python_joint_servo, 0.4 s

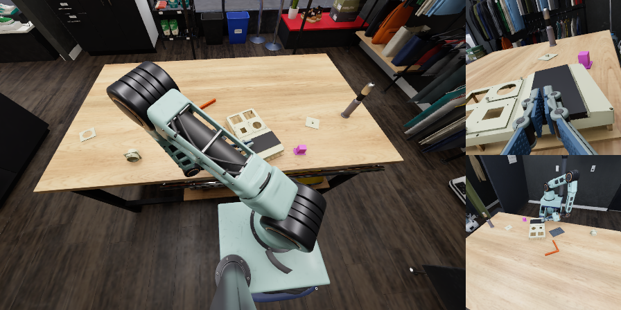R joints -53 60 -4 121 -64 76 -1, 382 21 834, 41 -89 -19, -91 -42 0, 5. Torso joints 309. Base. Camera -14 129 1428, 50 -5 -87, -9 -100 0
arm.servo_j([-0.925, 1.040, -0.072, 2.111, -1.112, 1.319, -0.018])
arm.gripper.move(0.005)
torso.move(0.309)
base.move(0.000, 0.000, 0.000)

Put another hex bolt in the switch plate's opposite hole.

arm.servo_j([-0.812, 0.775, -0.060, 2.242, -1.183, 1.152, -0.146])
arm.gripper.move(0.000)
